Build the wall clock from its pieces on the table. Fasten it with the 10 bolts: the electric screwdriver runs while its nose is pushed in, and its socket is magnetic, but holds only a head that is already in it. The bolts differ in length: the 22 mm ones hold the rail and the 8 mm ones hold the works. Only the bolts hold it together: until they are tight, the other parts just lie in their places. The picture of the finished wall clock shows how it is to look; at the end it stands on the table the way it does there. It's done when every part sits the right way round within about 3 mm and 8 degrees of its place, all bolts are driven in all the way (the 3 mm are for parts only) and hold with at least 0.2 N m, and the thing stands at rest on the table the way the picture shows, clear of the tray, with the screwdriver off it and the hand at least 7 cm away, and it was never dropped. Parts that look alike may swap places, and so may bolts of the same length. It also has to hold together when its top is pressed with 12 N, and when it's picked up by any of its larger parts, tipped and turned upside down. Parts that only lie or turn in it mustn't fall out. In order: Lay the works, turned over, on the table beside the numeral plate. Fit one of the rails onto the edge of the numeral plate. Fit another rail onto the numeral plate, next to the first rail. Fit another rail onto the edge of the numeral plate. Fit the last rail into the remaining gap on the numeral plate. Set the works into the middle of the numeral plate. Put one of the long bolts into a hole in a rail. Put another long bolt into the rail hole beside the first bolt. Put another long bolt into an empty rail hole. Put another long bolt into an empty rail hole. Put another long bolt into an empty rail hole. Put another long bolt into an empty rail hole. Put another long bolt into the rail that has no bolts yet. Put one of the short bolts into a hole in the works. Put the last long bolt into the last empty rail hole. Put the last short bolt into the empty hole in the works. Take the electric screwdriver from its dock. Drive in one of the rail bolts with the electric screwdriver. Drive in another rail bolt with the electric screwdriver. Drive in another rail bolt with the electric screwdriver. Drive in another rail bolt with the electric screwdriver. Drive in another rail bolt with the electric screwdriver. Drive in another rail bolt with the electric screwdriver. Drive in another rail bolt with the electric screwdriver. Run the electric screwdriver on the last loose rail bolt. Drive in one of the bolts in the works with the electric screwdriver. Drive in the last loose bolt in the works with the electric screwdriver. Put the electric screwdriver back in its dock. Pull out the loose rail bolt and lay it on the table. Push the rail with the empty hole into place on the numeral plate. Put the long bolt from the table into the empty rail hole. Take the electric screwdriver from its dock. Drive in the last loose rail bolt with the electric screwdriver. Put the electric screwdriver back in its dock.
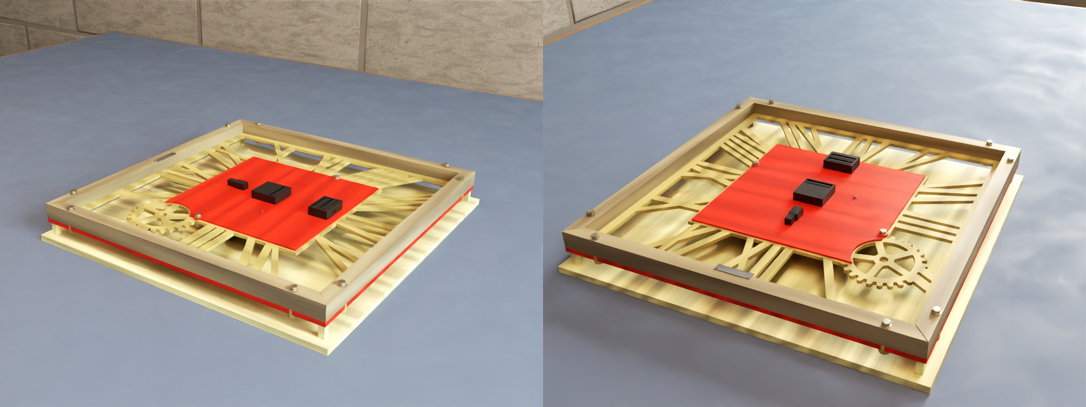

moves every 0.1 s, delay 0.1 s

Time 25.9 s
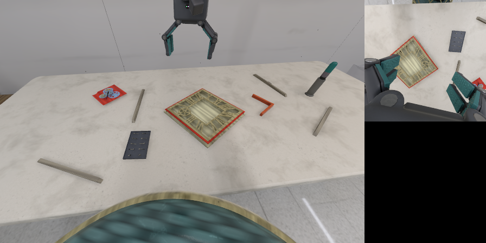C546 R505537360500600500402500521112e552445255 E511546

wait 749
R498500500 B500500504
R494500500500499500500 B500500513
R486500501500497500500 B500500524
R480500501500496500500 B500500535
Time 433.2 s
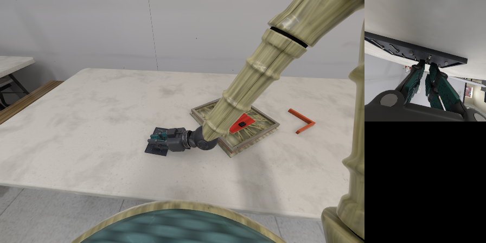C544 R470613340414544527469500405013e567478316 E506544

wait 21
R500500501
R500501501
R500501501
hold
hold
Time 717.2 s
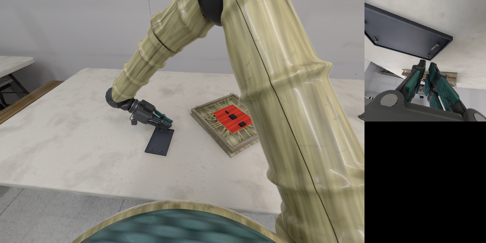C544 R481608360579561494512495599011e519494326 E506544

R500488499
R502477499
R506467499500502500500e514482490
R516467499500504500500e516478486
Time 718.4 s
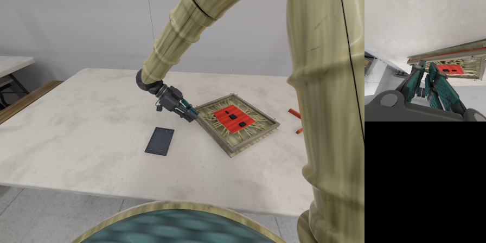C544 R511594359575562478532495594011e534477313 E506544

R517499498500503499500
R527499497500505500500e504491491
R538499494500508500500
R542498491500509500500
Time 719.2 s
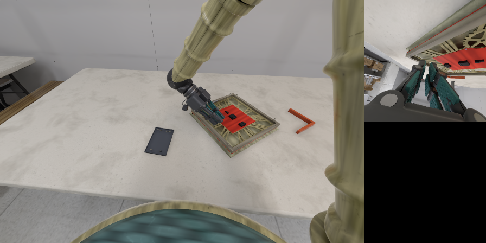C544 R539594353570562463550495586011e541469306 E506544

R508499500
R502499500
R499499500500500499500
hold
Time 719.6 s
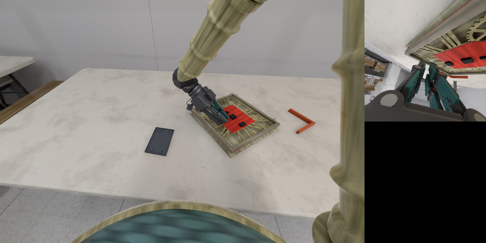C544 R541594353570561463551494586011e542469306 E506544

hold
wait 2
B500500499
R502500499500501500500 B500500493
R507500497500502500500 B500500484
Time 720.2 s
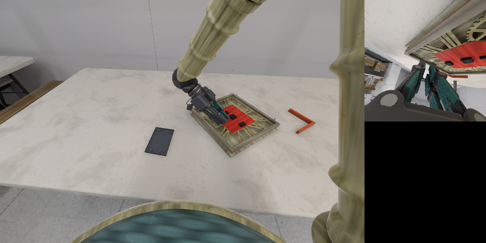C544 R541594353570561463551494586011e542469305 E506544

R514500495500503500500 B500500474
R519500493500504500500e514497498 B500500463
R521500492500504500500 B500500454
R521500492500504501500 B500500446
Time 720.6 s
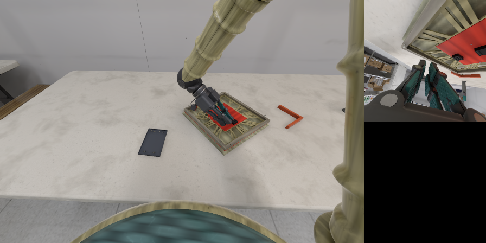C544 R547594351568561459555494583011e548468304 E506544

R518499493500504500500e514497497 B500500438
R517499493500504500500 B500500432
R515500493500503500500 B500500427
R512500494500503500500 B500500423
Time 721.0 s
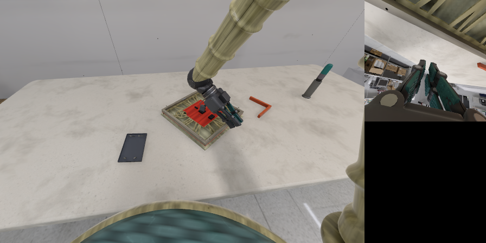C544 R555594347565561455560495580011e554466301 E506544

R509499495 B500500420
R507499497500501500500 B500500419
R504499498500501500500 B500500420
B500500422
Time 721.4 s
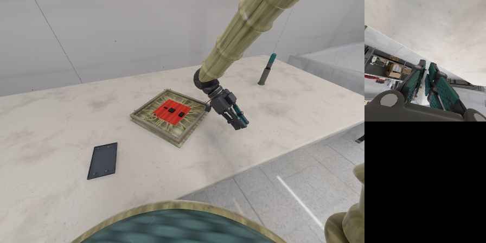C544 R559594346564561453562495578011e555466301 E506544

R498500500 B500500424
R496500501500499500500e500501502 B500500428
R493500503500498500500 B500500434
R490500505500498500500 B500500441
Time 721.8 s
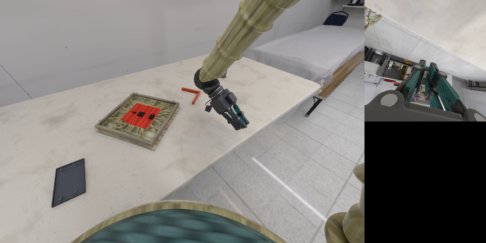C544 R558594346564561453562495578011e554466302 E506544

R487500505500497499500 B500500449
R485499506501497500500e491502502 B500500457
R483499507501496500500 B501500466
R481500508500496500500e490504504 B501500477
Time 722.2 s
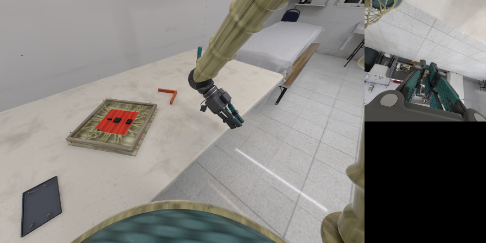C544 R552594348566562457559494581011e549467303 E506544

R478501508499496500500 B500500487
R478500508500495500500 B497500496
R481499506500496500500e488503502 B490500500
R486499503500497500500 B479500501
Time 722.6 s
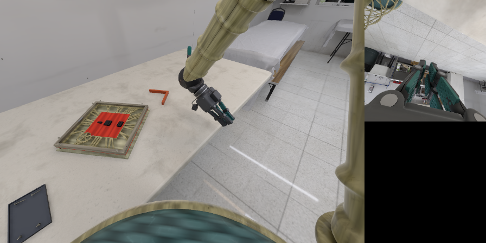C544 R543594352569561461553495585011e542468304 E506544

R492500501 B467500501
R496499499 B457500502
R498499499 B449500502
B442500501
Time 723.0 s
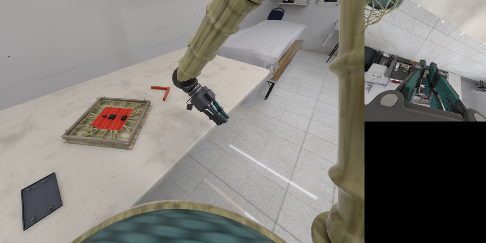C544 R540594353569561462551495586011e541469302 E506544

B437500500
B434500500
B435500501
B438500501
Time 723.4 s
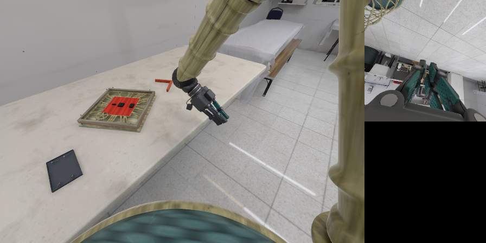C544 R540594353569561462551495586011e541469302 E506544

B443500500
R501500500 B450500500
B459500500
B470500500
